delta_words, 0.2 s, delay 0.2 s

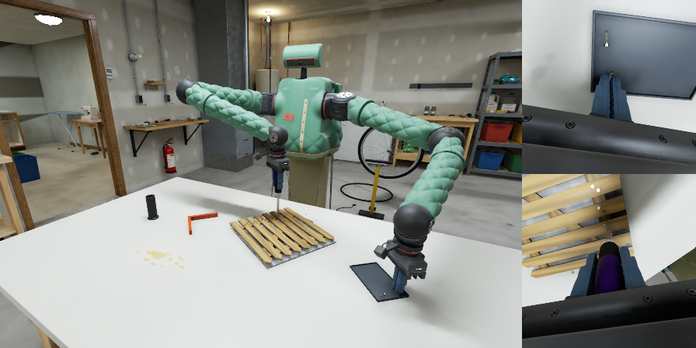R 70 375 1013, 2 100 0, -45 1 89, 30. L 384 522 580, -1 100 1, -7 -1 100, 2. Base. Camera 539, 0 31 95, 100 0 0

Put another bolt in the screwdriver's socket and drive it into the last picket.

R down 4 tipaway 0 close 10 L up 15 away 1 tipaway 0 open 2
